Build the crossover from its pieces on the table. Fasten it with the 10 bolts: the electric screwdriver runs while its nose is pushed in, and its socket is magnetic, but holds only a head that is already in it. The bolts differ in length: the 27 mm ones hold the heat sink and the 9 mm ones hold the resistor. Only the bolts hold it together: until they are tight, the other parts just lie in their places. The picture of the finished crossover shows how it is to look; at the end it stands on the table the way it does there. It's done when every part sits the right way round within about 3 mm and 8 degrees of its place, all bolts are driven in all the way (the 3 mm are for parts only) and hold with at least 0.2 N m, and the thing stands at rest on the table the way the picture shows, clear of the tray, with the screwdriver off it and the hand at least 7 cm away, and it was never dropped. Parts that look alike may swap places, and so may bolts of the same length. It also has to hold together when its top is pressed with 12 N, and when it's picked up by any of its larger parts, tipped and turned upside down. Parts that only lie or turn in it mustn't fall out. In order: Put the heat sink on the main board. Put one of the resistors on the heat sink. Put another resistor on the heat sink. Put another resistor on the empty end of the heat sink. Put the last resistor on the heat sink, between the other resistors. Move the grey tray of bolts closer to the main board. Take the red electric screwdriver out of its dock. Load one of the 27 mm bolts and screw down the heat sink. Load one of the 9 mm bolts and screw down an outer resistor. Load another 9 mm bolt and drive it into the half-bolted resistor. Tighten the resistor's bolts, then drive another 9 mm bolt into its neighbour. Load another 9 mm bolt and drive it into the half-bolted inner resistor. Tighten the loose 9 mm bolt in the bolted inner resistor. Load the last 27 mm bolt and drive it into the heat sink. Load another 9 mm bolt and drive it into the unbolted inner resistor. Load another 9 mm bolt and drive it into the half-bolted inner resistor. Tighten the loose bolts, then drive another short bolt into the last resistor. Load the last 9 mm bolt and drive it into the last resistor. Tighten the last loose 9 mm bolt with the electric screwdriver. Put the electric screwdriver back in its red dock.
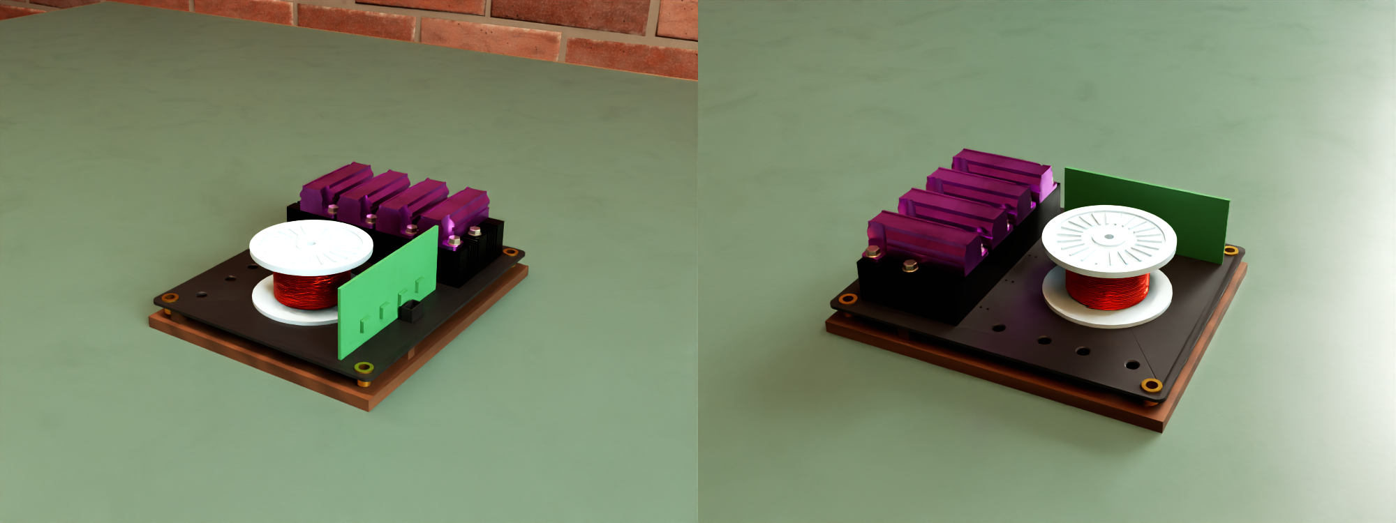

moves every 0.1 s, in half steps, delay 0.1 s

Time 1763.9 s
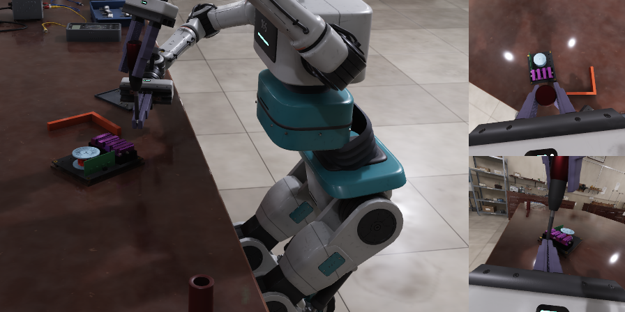C525 R447674668497525403400498503001e483647801 L444642667477592468421502562037e497570623

L506498497499466502500
L503500499500486500500
L499498502500506500500
L499498502500510500500
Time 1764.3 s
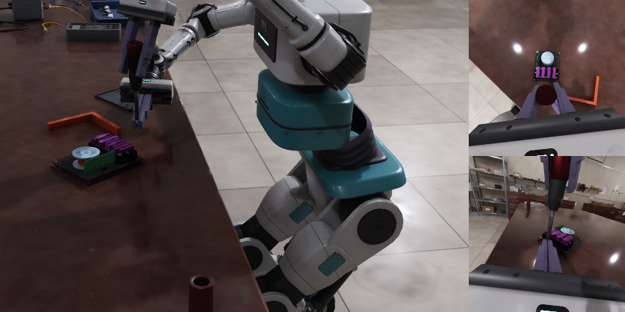C525 R447674668497525403400498503001e483647801 L445642667481592465414502552037e497570626

L500498500
hold
hold
hold
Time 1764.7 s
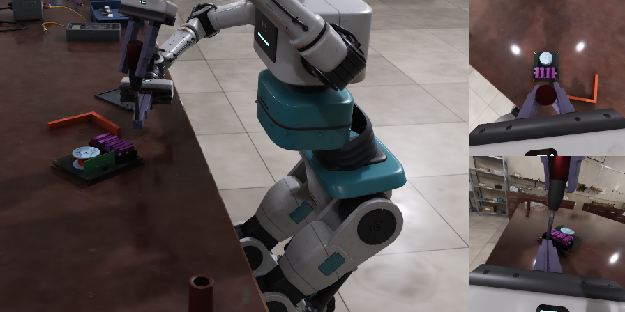C525 R447674668497524403400498503001e483647801 L445642667480592465415502553037e497570625

hold
hold
hold
hold
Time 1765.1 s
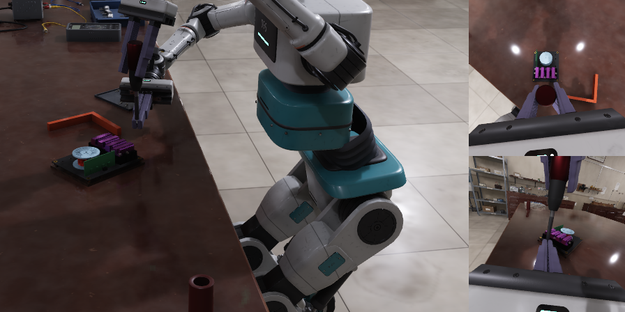C525 R447674668497524403400498503001e483647801 L445642667480592465415502553037e497570625

hold
hold
hold
hold
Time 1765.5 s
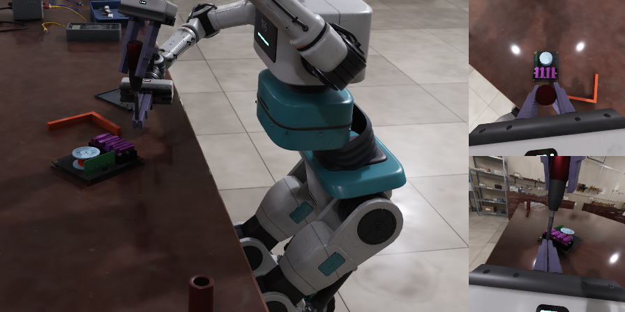C525 R447674668497524403400498503001e483647801 L445642667480592465415502553037e497570625

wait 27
R500500500500500500515
R500500500500500500508
hold
hold
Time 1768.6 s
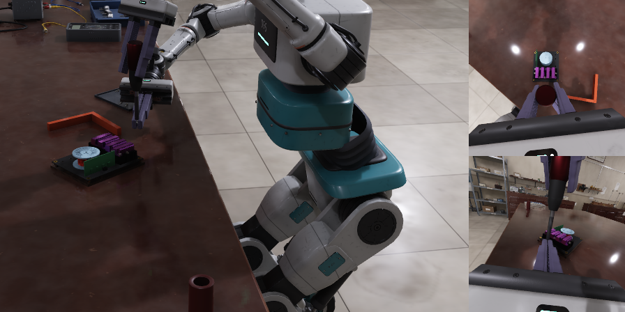C525 R447674668497524403400498503007e483647801 L445642667480592465415502553037e497570625

hold
hold
hold
hold
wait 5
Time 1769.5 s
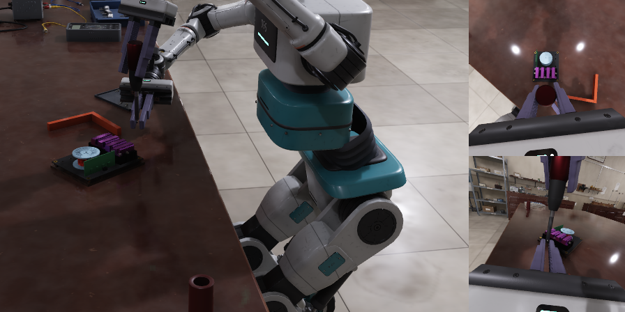C525 R447674668497524403400498503010e483647801 L445642667480592465415502553037e497570625

hold
hold
hold
hold
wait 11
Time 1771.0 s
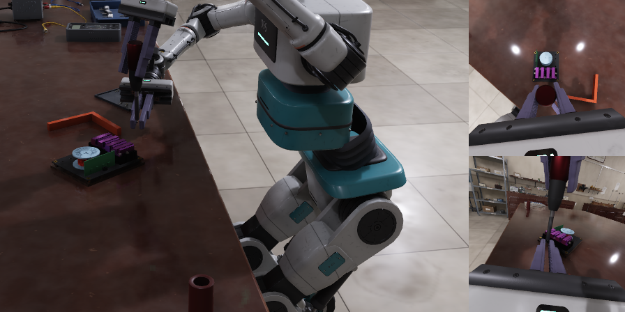C525 R447674668497524403400498503010e483647801 L445642667480592465415502553037e497570625

hold
hold
hold
hold
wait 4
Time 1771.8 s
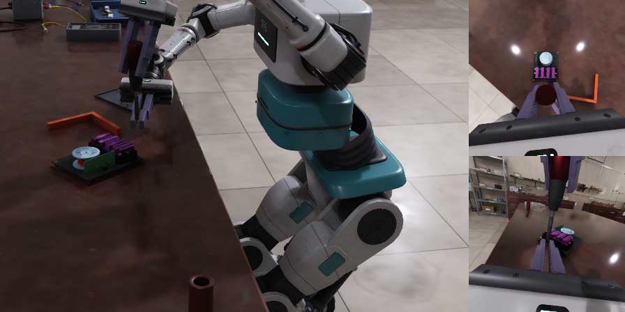C525 R447674668497524403400498503010e483647801 L445642667480592465415502553037e497570625

hold
hold
hold
hold
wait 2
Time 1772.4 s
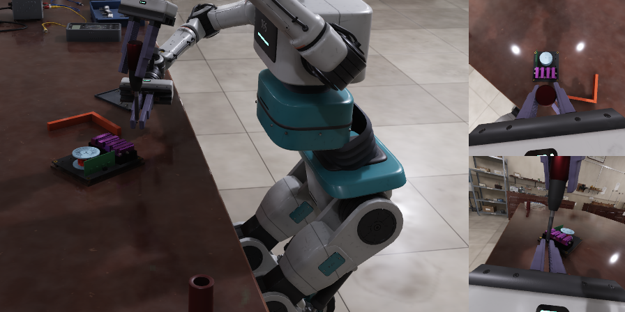C525 R447674668497524403400498503010e483647801 L445642667480592465415502553037e497570625

hold
hold
hold
hold
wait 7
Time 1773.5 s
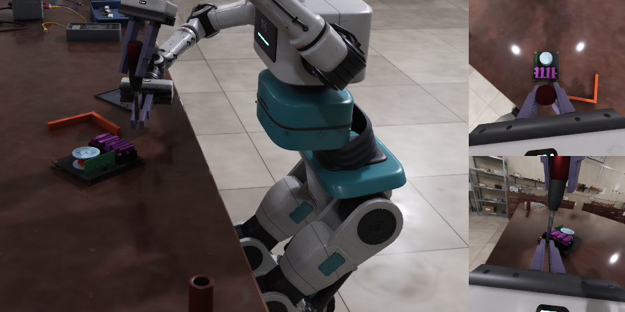C525 R447674668497524403400498503010e483647801 L445642667480592465415502553037e497570625

hold
hold
hold
hold
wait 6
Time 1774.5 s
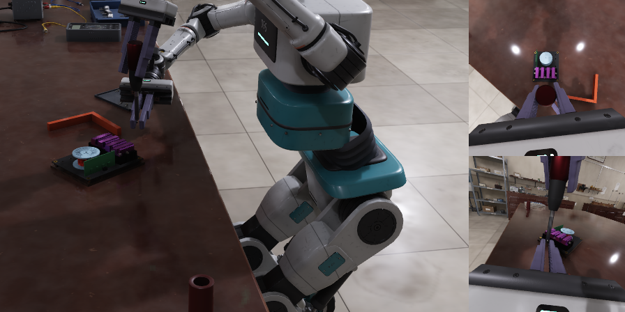C525 R447674668497524403400498503010e483647801 L445642667480592465415502553037e497570625

hold
hold
hold
hold
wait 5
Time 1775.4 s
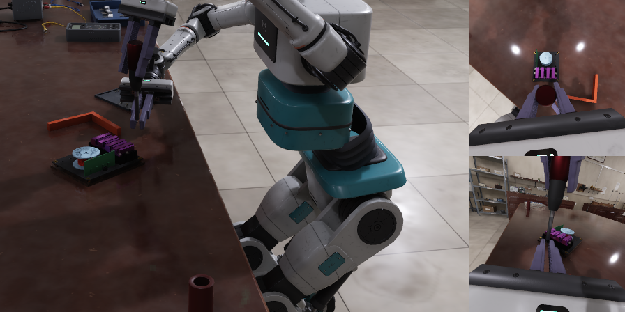C525 R447674668497524403400498503010e483647801 L445642667480592465415502553037e497570625

hold
hold
hold
hold
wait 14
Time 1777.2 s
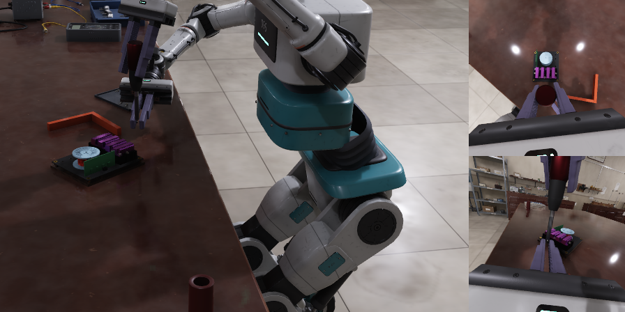C525 R447674668497524403400498503010e483647801 L445642667480592465415502553037e497570625

hold
hold
hold
hold
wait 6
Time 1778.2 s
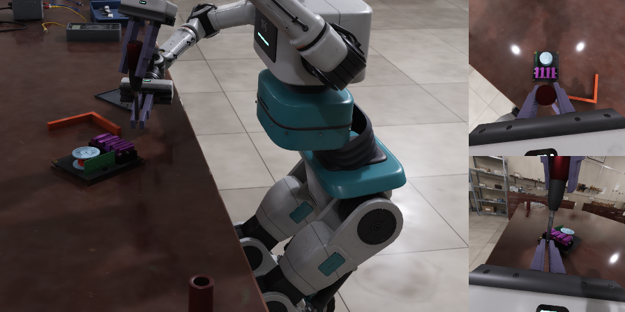C525 R447674668497524403400498503010e483647801 L445642667480592465415502553037e497570625

hold
hold
hold
hold
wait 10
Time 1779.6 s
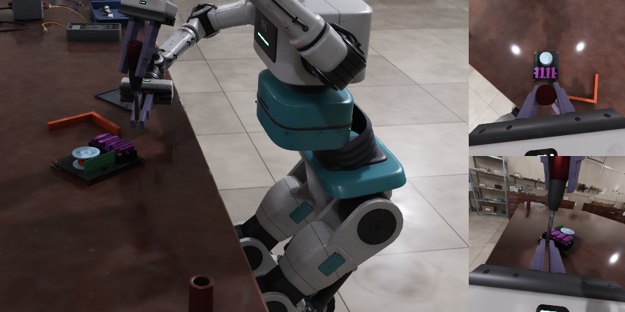C525 R447674668497524403400498503010e483647801 L445642667480592465415502553037e497570625

hold
hold
hold
hold
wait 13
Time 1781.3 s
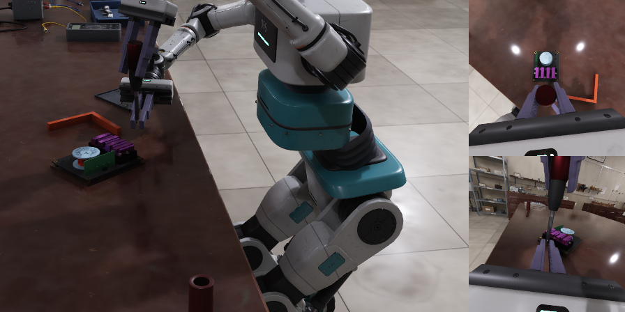C525 R447674668497524403400498503010e483647801 L445642667480592465415502553037e497570625

hold
hold
hold
hold
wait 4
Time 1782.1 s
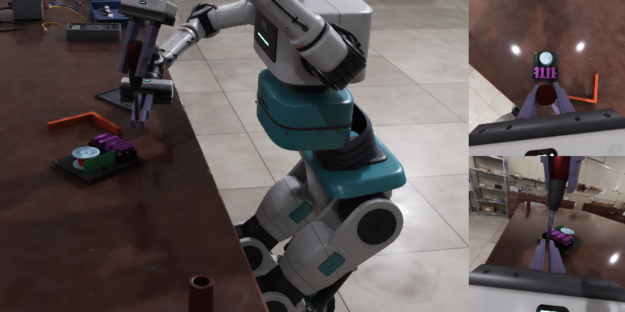C525 R447674668497524403400498503010e483647801 L445642667480592465415502553037e497570625

hold
hold
hold
hold
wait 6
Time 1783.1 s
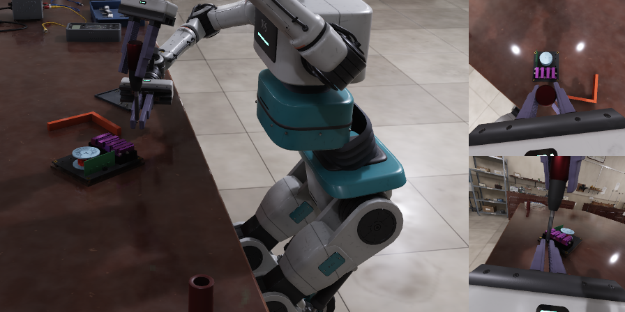C525 R447674668497524403400498503010e483647801 L445642667480592465415502553037e497570625

hold
hold
hold
hold
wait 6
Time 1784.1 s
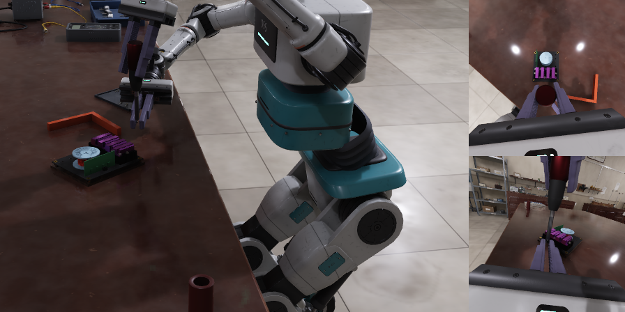C525 R447674668497524403400498503010e483647801 L445642667480592465415502553037e497570625

hold
hold
hold
hold
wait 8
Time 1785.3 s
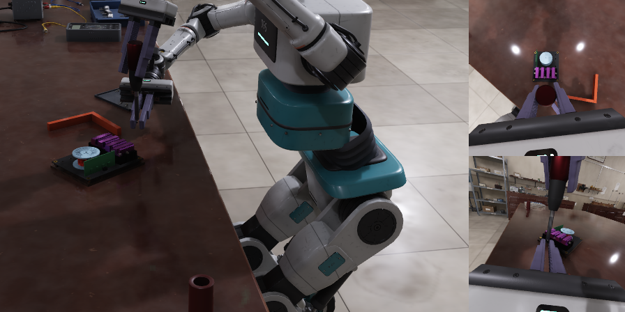C525 R447674668497524403400498503010e483647801 L445642667480592465415502553037e497570625

hold
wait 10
R502500505 L500494500
R501498514 L500484500
R501494530503500504500 L495476497502510501500
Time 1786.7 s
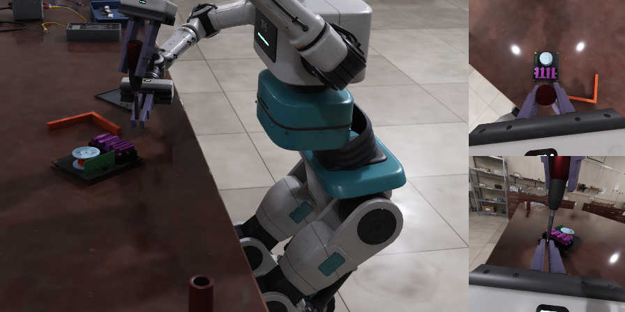C525 R447674668497525403400499503010e483647801 L445642667480592465415502553037e497570625

R499492547509500509500 L484472491503526499500
R491492566521498516500 L472476480504544497500
R484492583532496525500 L461488472502558496500
R477490592540494531500 L453502465501566498500e504518422
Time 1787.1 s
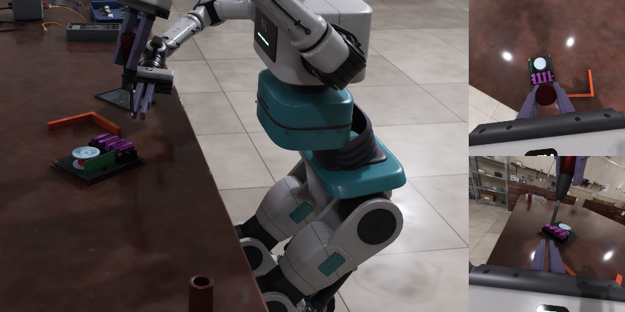C525 R446673683494538408401485501010e490636810 L439637662472592474436502577037e498570614

R474490597546492532490 L452514467499568502500
R470492600551488532500 L464526474498556504500
R466496602552484533500 L478534486498540504500
R464496603553482532500 L489532494499524502500
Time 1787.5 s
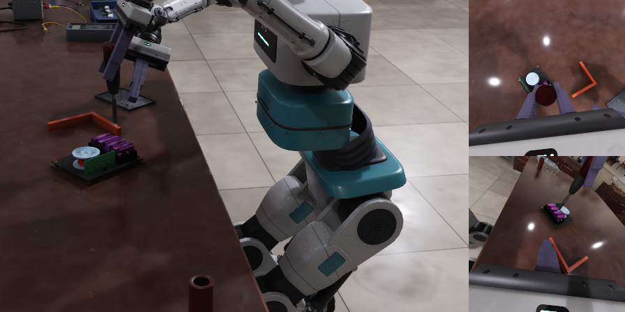C525 R440672705487567427409463483000e497625815 L431642656462592488474502596037e499576600

R463494605555480528500 L496526498
R462494602557476525500 L500514500
R461498604558472523500e476482489
R462498607560468519500 L502500501500500500500
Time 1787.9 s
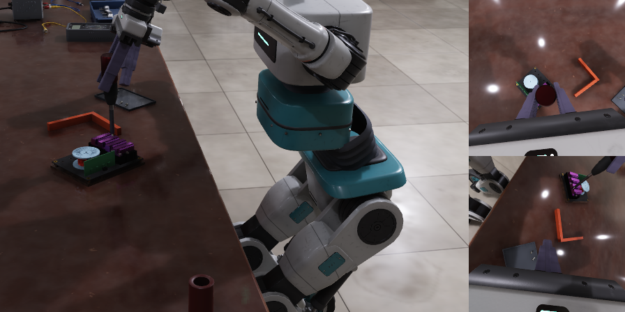C525 R431672728481588457422460451000e495621815 L431646656461592489477502597037e498578598

R463500608562466516500
R465508604565464511500 L501498498
R465516602567462507500e460488473
R471528582555466503500
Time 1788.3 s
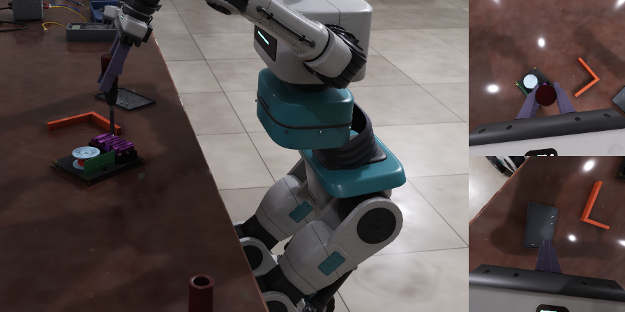C525 R425674750479597491440480422000e490620812 L431646655461592489478502597037e498577598

R483542552541476500500
R492544527526486498500
R496530507
R500516500
